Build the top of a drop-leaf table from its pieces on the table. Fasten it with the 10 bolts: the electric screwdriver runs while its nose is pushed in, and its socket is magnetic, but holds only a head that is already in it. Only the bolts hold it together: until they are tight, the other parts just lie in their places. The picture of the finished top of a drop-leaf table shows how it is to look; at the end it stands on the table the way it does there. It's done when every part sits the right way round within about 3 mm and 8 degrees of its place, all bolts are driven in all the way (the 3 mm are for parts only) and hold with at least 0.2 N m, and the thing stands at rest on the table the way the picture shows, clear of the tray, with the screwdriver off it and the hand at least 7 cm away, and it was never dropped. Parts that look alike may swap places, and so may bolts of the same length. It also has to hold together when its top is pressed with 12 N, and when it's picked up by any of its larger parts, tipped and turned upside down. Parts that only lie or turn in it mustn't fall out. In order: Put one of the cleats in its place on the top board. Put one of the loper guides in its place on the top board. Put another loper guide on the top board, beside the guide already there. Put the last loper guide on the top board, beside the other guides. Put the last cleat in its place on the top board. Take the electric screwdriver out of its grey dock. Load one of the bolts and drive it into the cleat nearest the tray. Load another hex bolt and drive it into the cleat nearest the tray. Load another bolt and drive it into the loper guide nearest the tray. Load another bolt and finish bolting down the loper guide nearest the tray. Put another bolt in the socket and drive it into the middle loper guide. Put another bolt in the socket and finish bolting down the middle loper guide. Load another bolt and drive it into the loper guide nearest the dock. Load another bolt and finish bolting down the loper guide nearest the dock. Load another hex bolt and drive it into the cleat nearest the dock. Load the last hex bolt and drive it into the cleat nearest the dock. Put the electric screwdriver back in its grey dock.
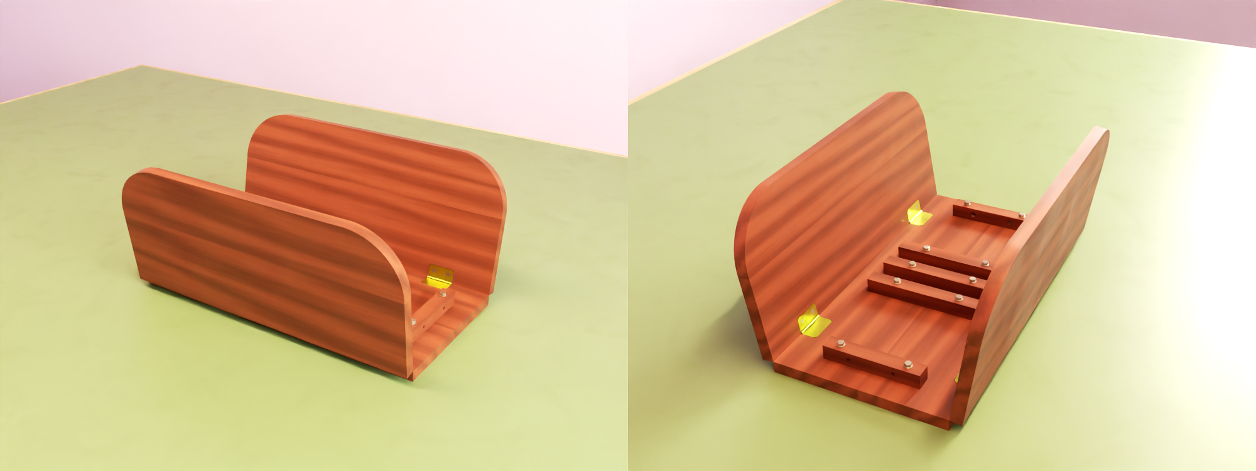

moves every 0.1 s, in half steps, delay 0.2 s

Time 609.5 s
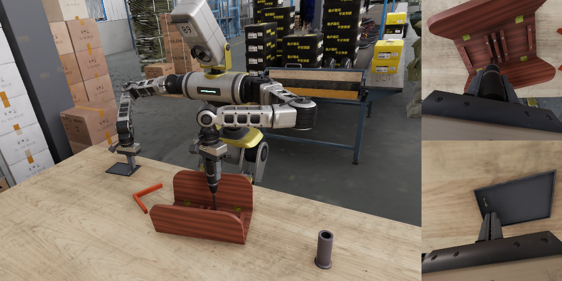C526 R386672552500600500408500539002e384595620 L488631454499600499431500572038e561583455

R542480423483548459500 L477444507500514500500
R545488415485550452500 L453446512500528500500
R546490410490550448500 L435458520499540498500
R546488410493550447500 L423468523500548500500
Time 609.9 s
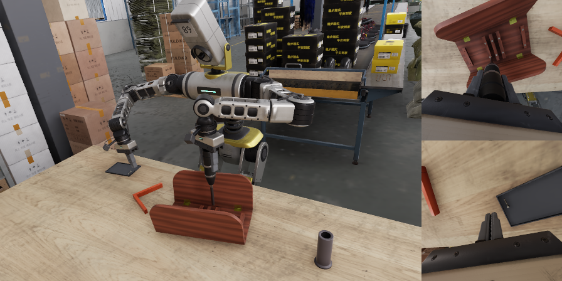C526 R394665538523597487427526563002e384598618 L485622455499600499436500577038e558580455

R546486410497548445500 L419474524500550500500
R546486410500544442500 L422474525500550500500
R544486411502540441500 L419474524501550502500
R545486413506538439500 L418474522501550502500
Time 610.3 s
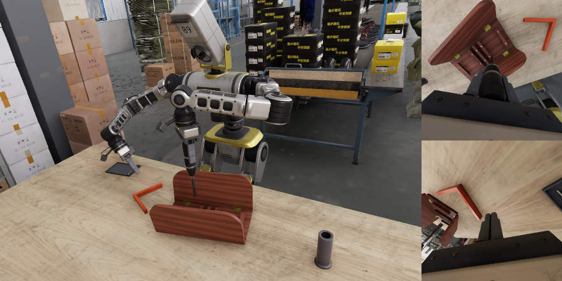C526 R404662519552580470470550581002e385612608 L468615460499600499468500595038e541576454

R543484414511534437500 L418472522498552501500
R541482414512530435500 L419472524498552501500
R542482416514526434500 L421474523501550502500
R542482416516522433500 L423474523501550502500
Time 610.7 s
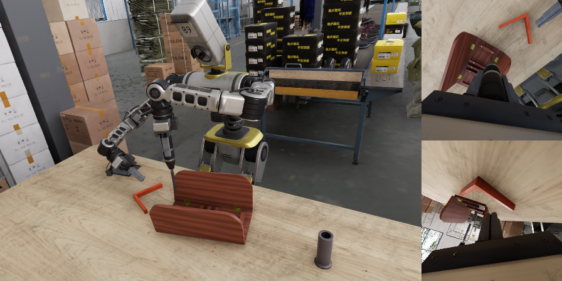C526 R415658497576547455523544587002e391628591 L448609466499600500511500599038e518572459

R541484419519516434500 L423478523498550501500
R538484422518510437500 L427486521498546501500
R529486439514506449500 L451504513501530502500
R521490457509504464500 L480520504501512502500
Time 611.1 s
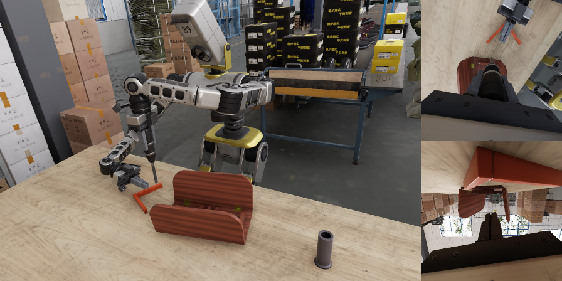C526 R423655479585512449549513586002e400636574 L431605471499600501547500588038e501568468

R511494478506502483500 L497518499
R503496492502500495500
R500500500 L501498502500500500500
hold
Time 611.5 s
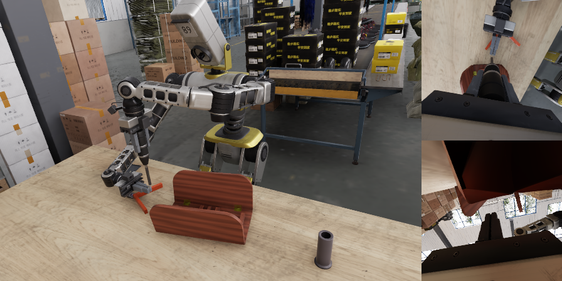C526 R426653473586500448552500586002e404638567 L429608471499600501551500586038e499570469

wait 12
L500498500
hold
hold
hold
hold
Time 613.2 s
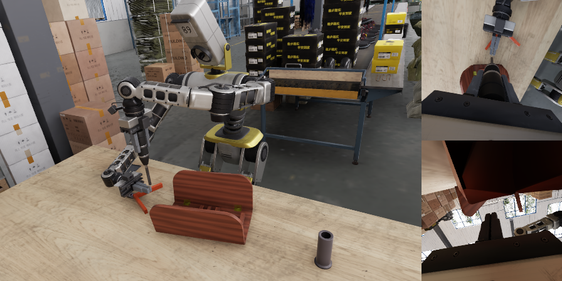C526 R426653473586500449551500586002e404638567 L429609471499600501552500586038e500570469

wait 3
R500500500500500500509
R506498498
R510494494
R512492493
R510490494
R507490497
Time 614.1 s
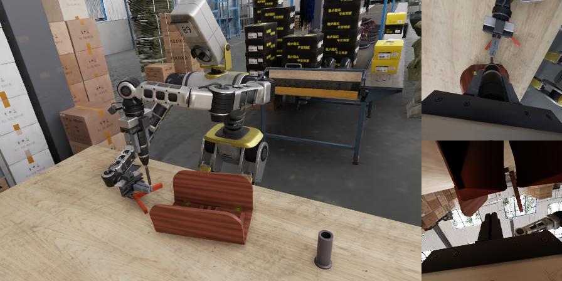C526 R427653472586500449551500586002e404638567 L429609471499600501552500586038e499570469

R502490499
R498492501
R500490500
R500482500
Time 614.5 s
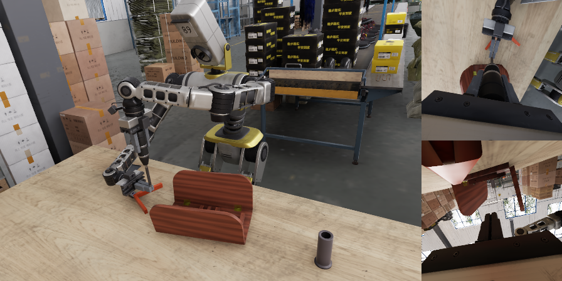C526 R429651471586500449551500586002e404638567 L429609471499600501552500586038e499570469

R497476499
R497476499
R499484498
hold
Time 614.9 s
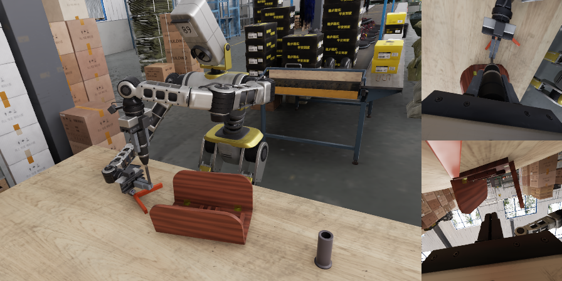C526 R428648471586501448552500586003e403637568 L429608471499600501551500586038e499570469

R500492500
R500500500 L503510501
R503508501 L503508501
R502508499
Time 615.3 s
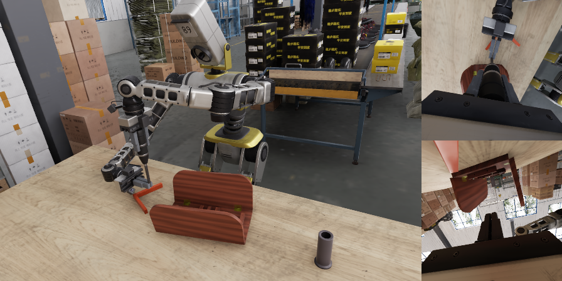C526 R428647471586501448552500586003e402637568 L428607471498600501551500586037e500569469

hold
hold
hold
hold
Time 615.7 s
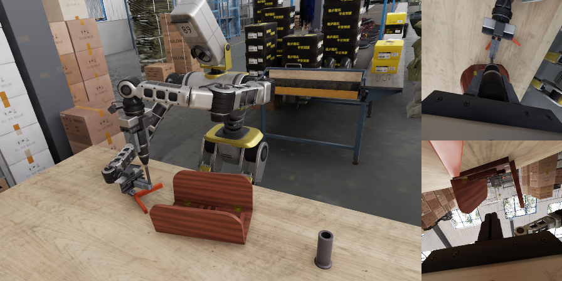C526 R429648471586500449551500586002e403637567 L429608471498600501551500586037e500570469

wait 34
R500498500499500498514
R500498500499500498512
hold
R501502502
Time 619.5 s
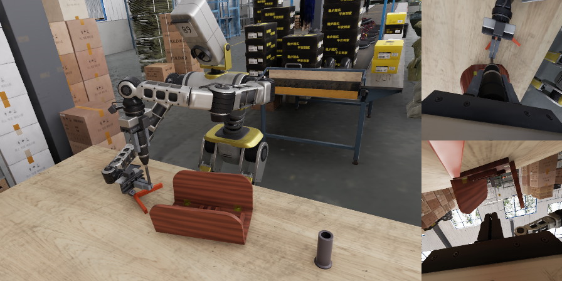C526 R428648471586500449551500586014e403637567 L429609471499600501552500586037e500570469

hold
hold
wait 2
R497502503 L500492500
R479502513 L500474500
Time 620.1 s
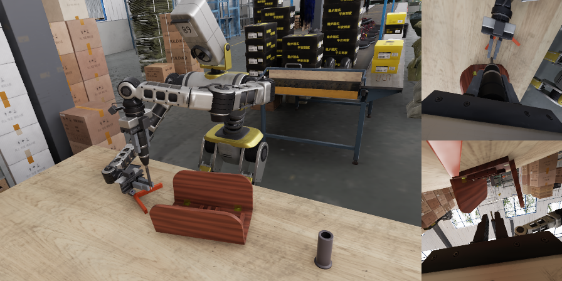C526 R429648471586500449551500586014e403637567 L429609471499600501552500586037e500570469

R459502527500500504500 L504458498500504500500
R447506545494500522500 L526462485498518501500e525476488
R445514557488498539500 L554480469498532501500e556478467
R452520563484492556500 L578500458500542500500
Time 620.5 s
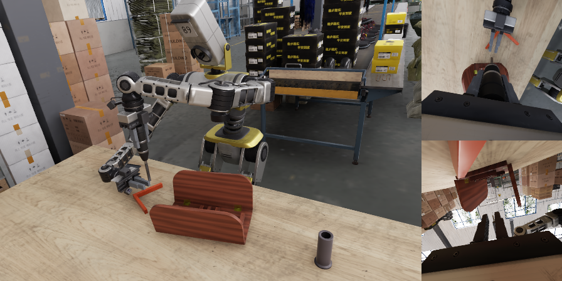C526 R422649475586502448552502586014e401636569 L429603471499600501554500584037e499568470

R460524566481488566500 L587512454502548499500
R461526568481482570500 L589516453502552499500e588506462
R459526569483478570500 L589516453500552500500e589496470
R457524569485474569500 L589516453499552498500
